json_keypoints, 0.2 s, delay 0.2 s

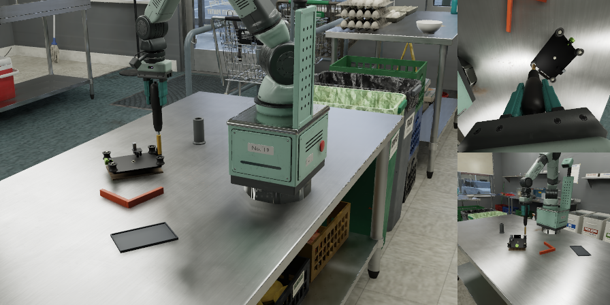R 390 36 239, 0 0 -100, 99 13 0, 34. Camera -629 1469 713, 44 -83 -35, -88 -47 -2
{"arm": {"points": [389.8, 35.7, 358.7, 362.8, 32.1, 238.8, 416.2, 39.0, 238.7]}}

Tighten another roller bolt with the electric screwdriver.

{"arm": {"points": [389.5, 34.5, 375.7, 367.3, 31.6, 255.7, 411.0, 37.4, 255.6]}}
